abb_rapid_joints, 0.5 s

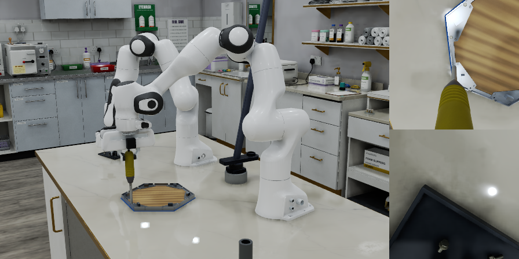R joints -33 23 -8 150 22 8 65, 347 -654 16, 0 0 -100, 80 -60 0, 10. L joints -83 -22 116 126 28 48 -80, 511 48 204, 0 -1 -100, -100 10 0, 34. Camera 1062 1658 707, -45 -86 -23, -89 46 -2
T_ROB_R: MoveAbsJ [-33.2,23.0,-7.8,150.0,22.2,8.0,64.7], vmax, fine, tool0;
T_ROB_R: g_MoveTo 10.4;
T_ROB_L: MoveAbsJ [-83.4,-21.7,116.5,125.5,27.5,47.5,-79.8], vmax, fine, tool0;
T_ROB_L: g_MoveTo 33.6;

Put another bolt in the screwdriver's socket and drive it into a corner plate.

T_ROB_R: g_MoveTo 14.4;
T_ROB_L: MoveAbsJ [-83.1,-21.5,116.2,125.7,27.4,47.3,-79.5], vmax, fine, tool0;
T_ROB_L: g_MoveTo 27.1;
